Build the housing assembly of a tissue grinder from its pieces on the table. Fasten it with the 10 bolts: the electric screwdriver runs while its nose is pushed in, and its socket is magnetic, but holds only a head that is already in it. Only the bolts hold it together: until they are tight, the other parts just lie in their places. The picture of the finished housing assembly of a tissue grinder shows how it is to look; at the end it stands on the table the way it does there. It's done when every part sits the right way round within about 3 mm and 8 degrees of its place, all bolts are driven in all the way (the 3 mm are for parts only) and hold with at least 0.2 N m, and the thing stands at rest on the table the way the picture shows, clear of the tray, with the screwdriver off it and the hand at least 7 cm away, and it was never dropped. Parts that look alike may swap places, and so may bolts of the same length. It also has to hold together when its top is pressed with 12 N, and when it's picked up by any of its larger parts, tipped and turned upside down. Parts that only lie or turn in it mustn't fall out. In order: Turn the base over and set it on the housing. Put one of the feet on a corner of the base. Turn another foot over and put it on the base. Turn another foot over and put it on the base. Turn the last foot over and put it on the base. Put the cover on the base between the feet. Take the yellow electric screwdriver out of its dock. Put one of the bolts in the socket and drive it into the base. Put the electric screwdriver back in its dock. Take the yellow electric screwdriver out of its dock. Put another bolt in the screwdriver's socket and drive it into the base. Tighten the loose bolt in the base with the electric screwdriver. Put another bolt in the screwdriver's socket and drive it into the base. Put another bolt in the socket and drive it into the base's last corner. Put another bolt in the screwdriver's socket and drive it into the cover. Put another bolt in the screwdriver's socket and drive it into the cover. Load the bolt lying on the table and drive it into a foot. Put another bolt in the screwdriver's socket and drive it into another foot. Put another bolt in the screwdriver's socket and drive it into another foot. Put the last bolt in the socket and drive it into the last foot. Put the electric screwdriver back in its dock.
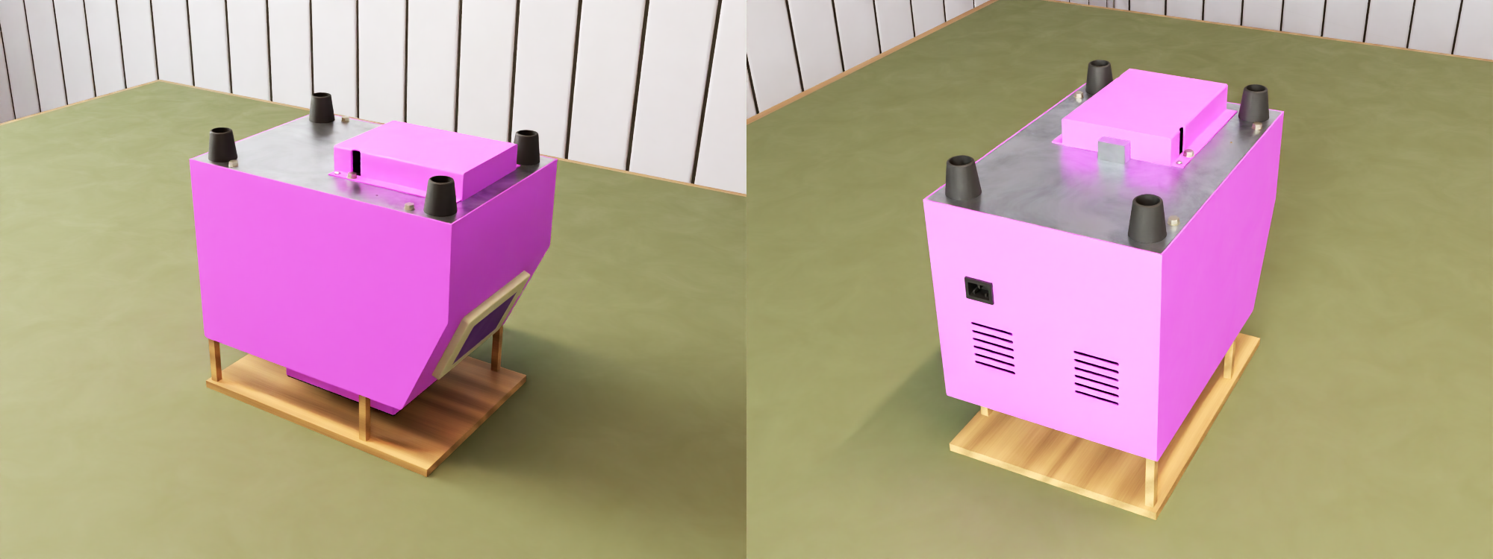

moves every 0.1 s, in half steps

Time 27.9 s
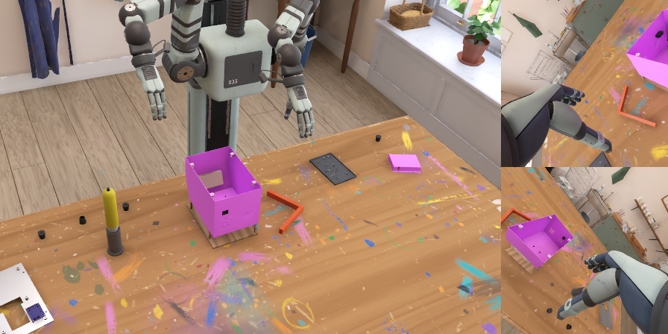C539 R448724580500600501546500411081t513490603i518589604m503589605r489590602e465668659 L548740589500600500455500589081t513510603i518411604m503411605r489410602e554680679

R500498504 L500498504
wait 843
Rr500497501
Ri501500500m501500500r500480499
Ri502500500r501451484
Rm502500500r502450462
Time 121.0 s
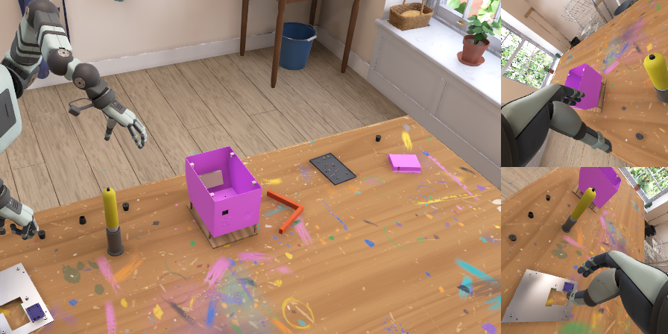C539 R377754481466594498592533521031t513516605i520558606m505562605r491534556e342678529 L428740559500600500403500523081t513510603i518411604m503411605r489410602e364680622

R520588518497464528500t500509500i500495500m500495500
R522590518495464527500t500503500m500495500
R522590518493464527500t500502500i500499500m500499500
R520590518491464527500t500507498i500495499m500495499r500500499
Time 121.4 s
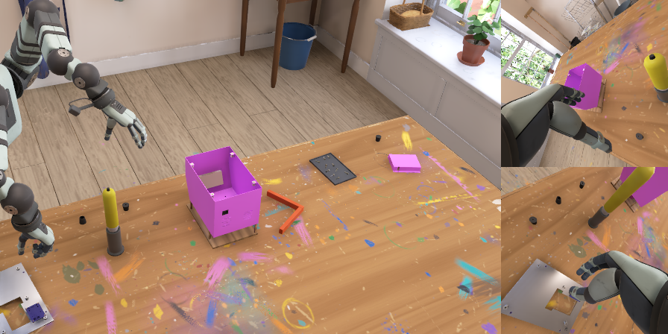C539 R382774483450585483574552542021t513522605i520555606m505556605r491534556e357691528 L428740559500600500403500523081t513510603i518411604m503411605r489410602e363680622

R518586518491464525500t501516495i499491497m500492497r500500497
R516582514490470521500t502519494i499490497m499490496
R511574513492476515500t500495502i501504501m500502501r500500501
R507560509493484509500i501507502
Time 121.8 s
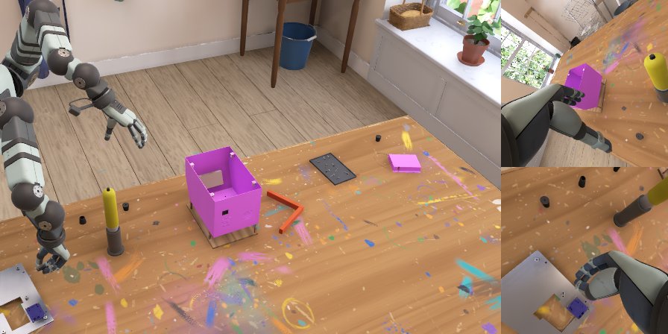C539 R385791485443575466555565552006t513532603i520551604m505551604r491534554e368704533 L428740559500600500403500523081t513510603i518411604m503411605r489410602e363680622

R503544506496490504500
R500528504498496502500
R500516502
hold
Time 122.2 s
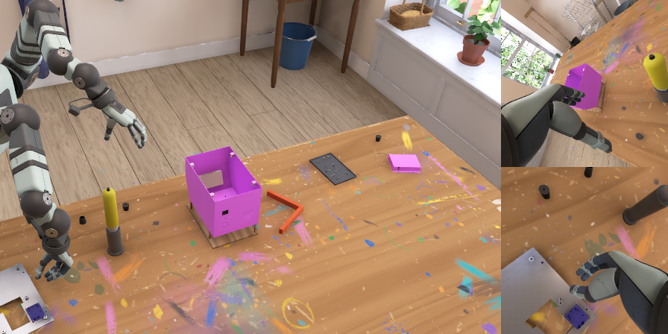C539 R385797486443574464553567553018t513524605i520554605m505554605r491534555e371710534 L428740559500600500403500523081t513510603i518411604m503411605r489410602e363680622

R498500502
hold
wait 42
R496500500
R494506499502500498500
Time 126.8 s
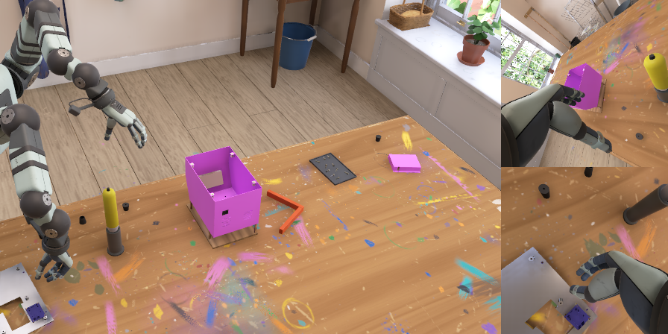C539 R385797485443574464553566553018t513524605i520554605m505554605r491534555e371710534 L428740559500600500403500523081t513510603i518411604m503411605r489410602e363680622

R489516495504502496500
R485526492503502494500
R481528488503502494500
R479522488503504494500
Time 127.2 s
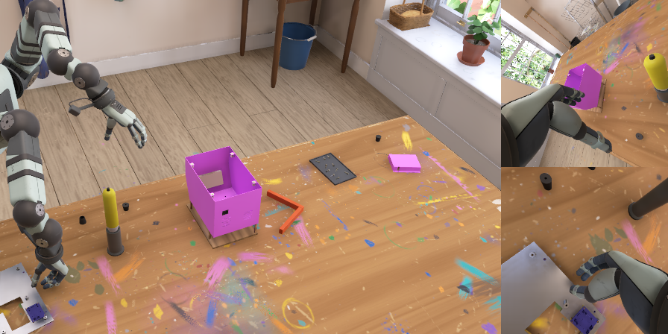C539 R382803483446577467557562554018t513524605i520554605m505554605r491534555e371712530 L428740559500600500403500523081t513510603i518411604m503411605r489410602e363680622

R481514488
R481508488500500500500
R481500488498498504500
R481496488495500507500
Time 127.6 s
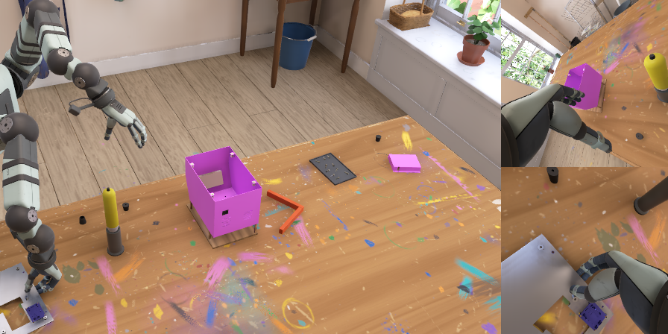C539 R378804480446577467557563554018t513524605i520555605m505555605r491534555e371713528 L428740559500600500403500523081t513510603i518411604m503411605r489410602e363680622

R483492488491500511500
R485490490489498513500
R487488493491498511500
R492490497495498507500
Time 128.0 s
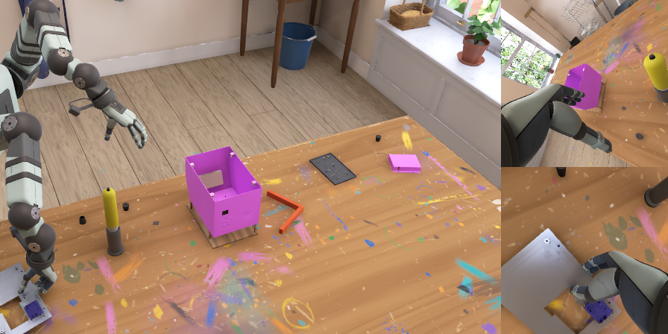C539 R376803478440570462551570550019t513524605i520556605m505555605r491534555e372714531 L428740559500600500403500523081t513510603i518411604m503411605r489410602e363680622

R494494499496500504500
Ri500498500
R498498500
hold
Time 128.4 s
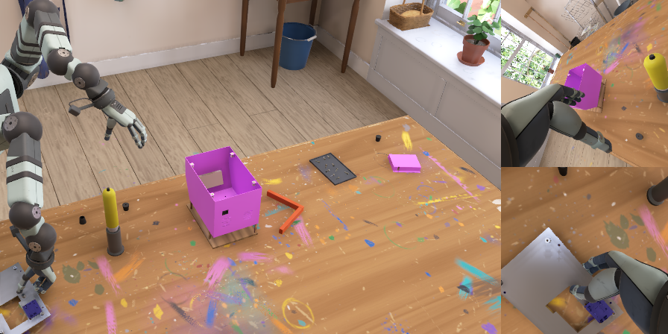C539 R375802477439569462550571549019t513524605i520555606m505555605r491534555e372714531 L428740559500600500403500523081t513510603i518411604m503411605r489410602e363680622

Rt500506500i500499500m500497500
Rt500507500m500495500
Rt500507500m500495500
Rt500506500m500495500
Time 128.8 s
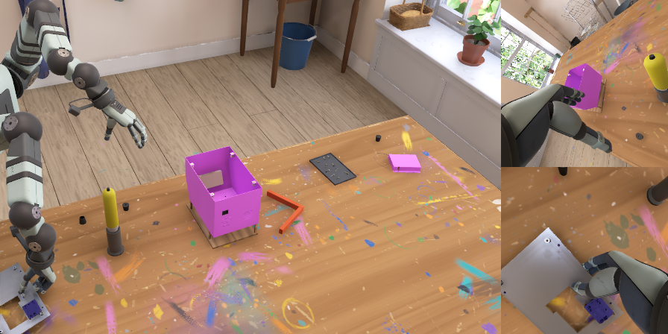C539 R375802477439569462550571549010t513530605i520555606m505551606r491534555e372714531 L428740559500600500403500523081t513510603i518411604m503411605r489410602e363680622

Rt500506500m500499500
Rt500504499i500498499m500499499
Rt501510496i499494498m499495497r500500499
Rt502521489i498488496m499488494r500500497
Rt504530480i497483493m499483490
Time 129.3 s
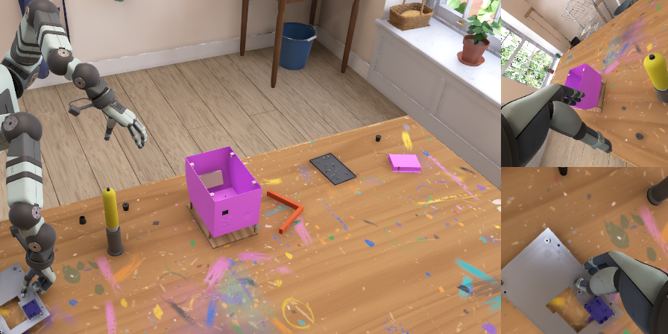C539 R375802477439569462550571549000t514538603i520552605m505549605r491534554e372714531 L428740559500600500403500523081t513510603i518411604m503411605r489410602e363680622

Rt504529480i497483493m499482490r500500498
Rt504528482i498483493r500500498
Rt504527482r500500498
Rr500500498
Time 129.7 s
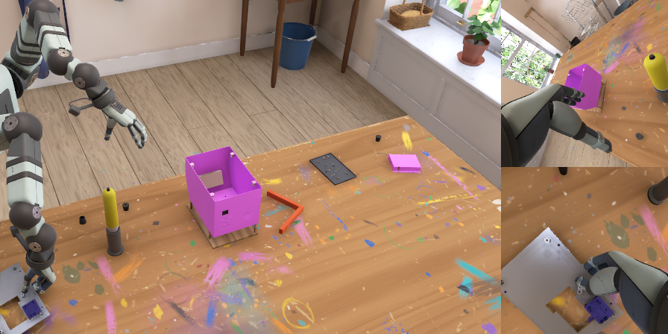C539 R375802477439569461550572549000t514540602i521551604m505548605r491534551e372714531 L428740559500600500403500523081t513510603i518411604m503411605r489410602e363680622

Rr500500498
Rr500501498
Rm499483489r500501498
Rr500501498
hold
Rr500501499
Rr500501499
Rt502526483
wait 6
Rm499482489
hold
hold
hold
hold
Rt501526484
hold
hold
hold
hold
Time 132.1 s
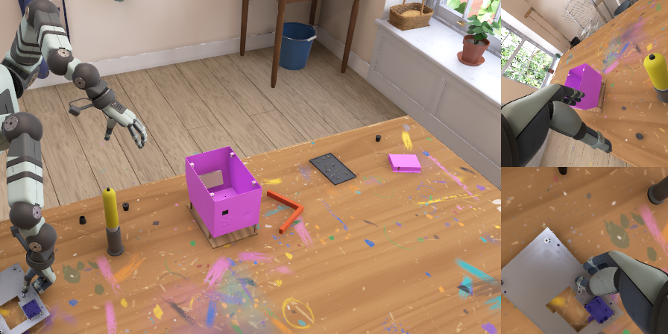C539 R375802477439569461550572549000t514539602i521550604m506547605r491536547e372714531 L428740559500600500403500523081t513510603i518411604m503411605r489410602e363680622

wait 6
Rt501525484
Rm498482488
hold
hold
hold
hold
Rt501525485
hold
hold
hold
R496492504501498494500
R494486505501498488500
R492474503504500477500
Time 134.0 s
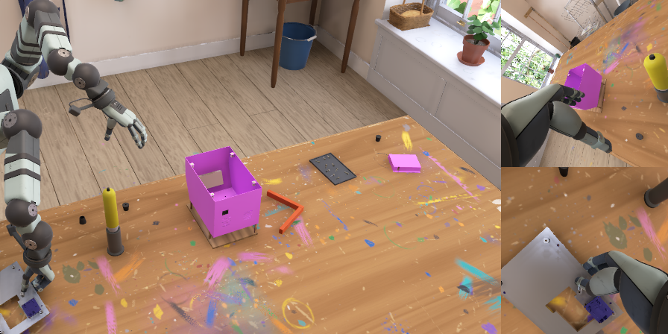C539 R375801477443572461554569549000t514539602i521550604m506548605r491536547e372712532 L428740559500600500403500523081t513510603i518411604m503411605r489410602e363680622

R488460503510500467500
R486448500518500460500
R485442496524500459500
R485444490528500459500
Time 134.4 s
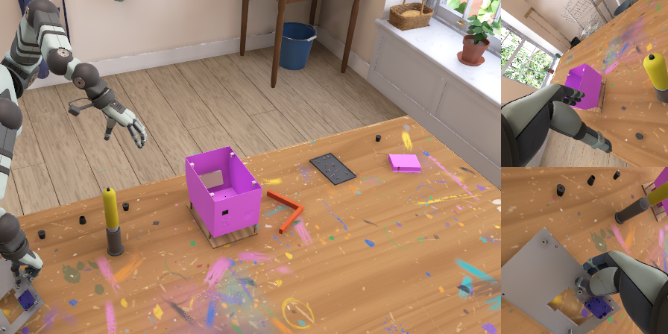C539 R373792477463588471568547556000t513539602i521548604m506548605r491536547e364701525 L428740559500600500403500523081t513510603i518411604m503411605r489410602e363680622

R482444486530500461500e423452406
R476444482532500462500m498481487e401452398
R472446481530500463500e382460396
R484454486530498463500e381480402
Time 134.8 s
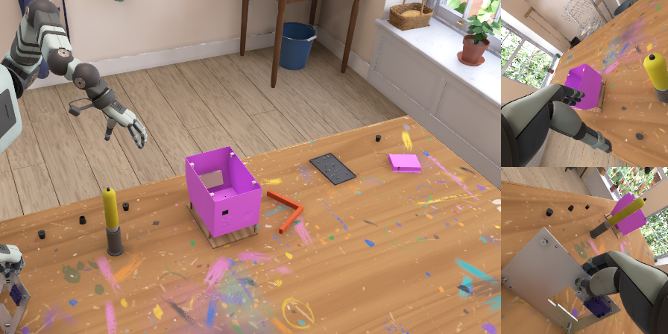C539 R369782473490599493577512563000t513539602i521548604m506548605r491536547e344690505 L428740559500600500403500523081t513510603i518411604m503411605r489410602e363680622

R507464493530498463500e396508411
R535476504530498463500e413530419
R558484514530496465500i496487494
R567486521530496465500t503527484i497488494
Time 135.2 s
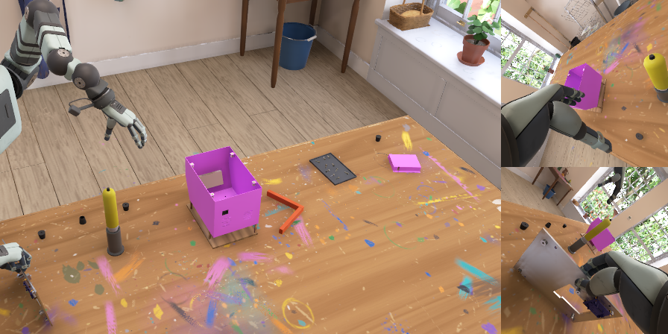C539 R379777474520596519573472563000t512538603i519547603m505546604r491536547e325695488 L428740559500600500403500523081t513510603i518411604m503411605r489410602e364680622

R569486523530498463500e457574434
R569488525530498463500
R569486525530496463500m498484489
R565490523530496465500
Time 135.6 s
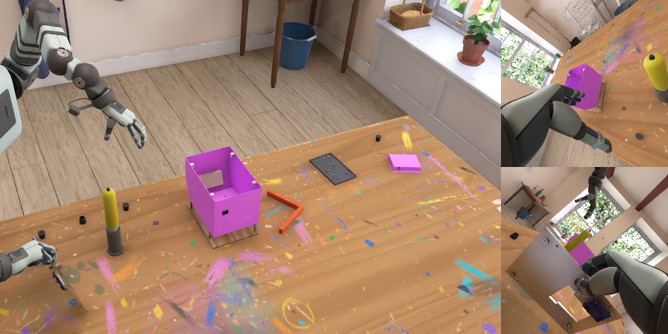C539 R395775480543580541559441554000t513537603i521547604m506546604r491536547e319712476 L428740559500600500403500523081t513510603i518411604m503411605r489410602e363680622

R558496520527498469500
R542506514520500476500e502590478
R519516506512500485500
R495526494e493556491
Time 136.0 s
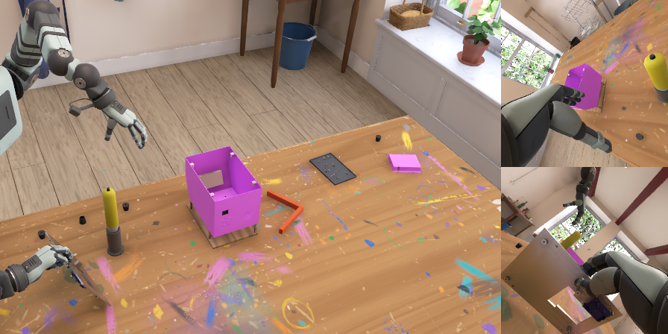C539 R403778481554568551549426546000t513538603i521547604m506546604r491536547e319730471 L428740559500600500403500523081t513510603i518411604m503411605r489410602e363681622

R476532482500500500500
R461536472496500502500e475540493
R452542465494500505500
R454554463495500507500e477550496
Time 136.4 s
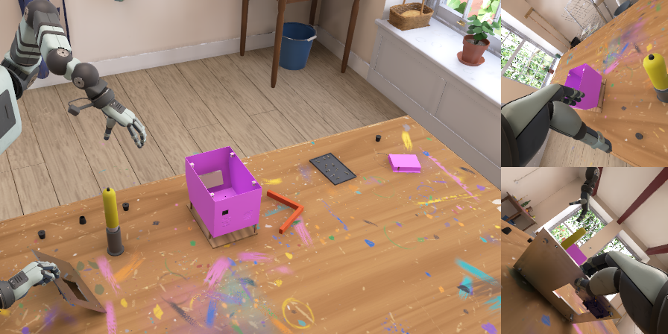C539 R394786474552570548551429548000t513537603i521547603m506546603r491536547e314739469 L427740559500600500403500523081t513510603i518411604m503411605r489410602e363681622

R460562468495500507500t503526485m497485490 Le504498496
R467566475493500507500t501514494i498495498m499492496
R478560486495500507500t500501500i500502501m500500501
R487544495m500501501
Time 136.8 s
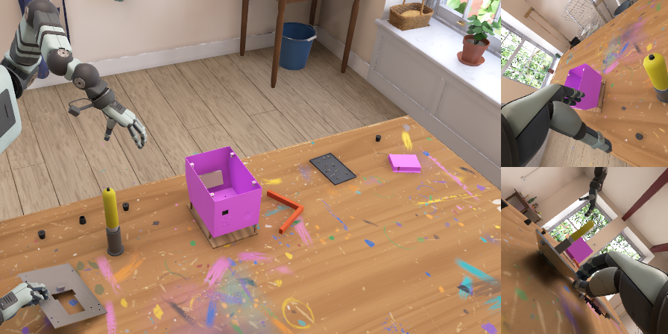C539 R388799468550573546553432550003t514532605i520546603m507548604r491536547e312750469 L428740559500600500403500523081t513510603i518411604m503411605r489410602e364680622

R490536499498500504500t499503498i501502500e499536506
R492528501i501502500m500500499
R496518502t500505497i501503500m500501499
R498510504t500502498i501506501m500504500r500500501
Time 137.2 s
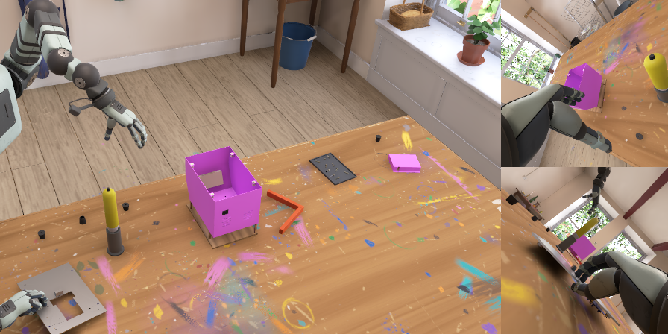C539 R387804467550574545554433551009t513529604i522550603m507550603r491536547e312756470 L428740559500600500403500523081t513510603i518411604m503411605r489410602e364680622

Rt500496498i500510501m500508501r500499504
Rt499494499i499508501m499509502r500497505
Rt499493500i498504501m498505501r500498506
Rt499496500m499500501
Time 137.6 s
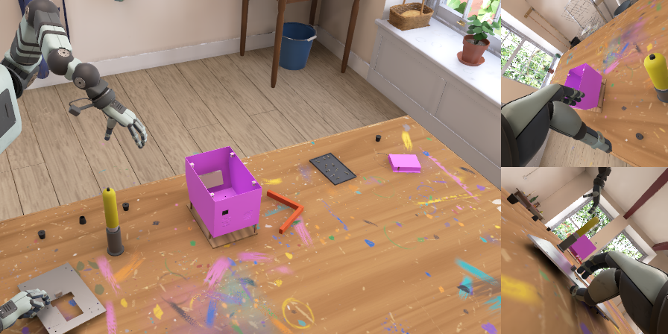C539 R387804467549574545554433551024t513522603i521558605m506558605r491534553e312756470 L428740559500600500403500523081t513510603i518411604m503411605r489410602e364680622

Ri499499501r500500503
Ri500498500m500499500
Rt500498501
R496496502t500494501i500503500m500504500r500500501
R492496501t500493501
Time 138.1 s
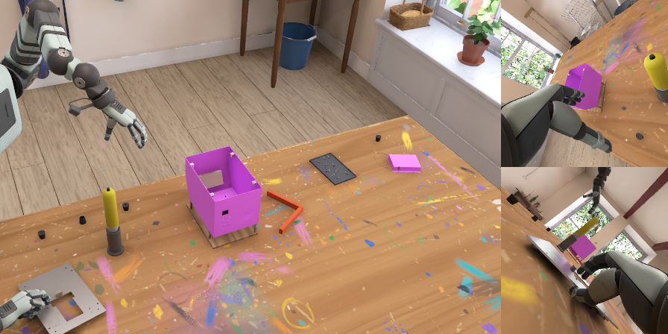C539 R387804467549574546554433551025t513521604i520558605m506559605r491534555e312756470 L428740559500600500403500523081t513510603i518411604m503411605r489410602e364680622

R490496497t500493501
R485498492t500493501
R483498488t500493501
R481498488
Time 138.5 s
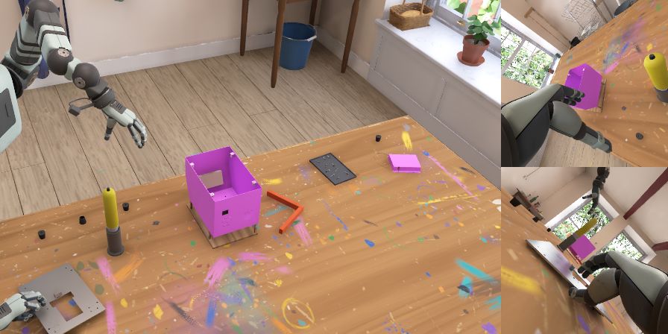C539 R384804464549574545554433551029t513519604i520560605m506561605r491534556e310758471 L428740559500600500403500523081t513510603i518411604m503411605r489410602e364680622

R481496490t499493501
R481496488t499493501
R483490490
R487472493
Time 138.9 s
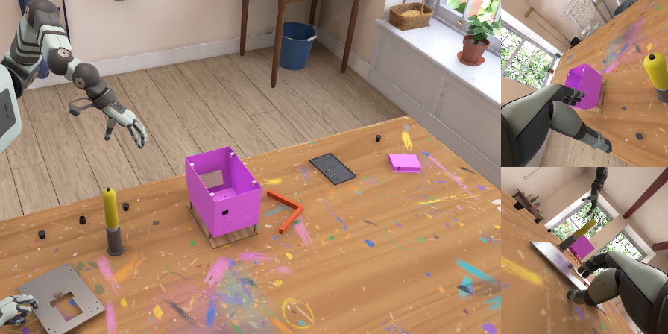C539 R380802461549574545554433551034t512514605i520560605m506561605r491534556e307759471 L428740559500600500403500523081t513510603i518411604m503411605r489410602e364680622

R494454499t500497500
R496448502t501503500
R498456504t501505500e491468493
R498474504
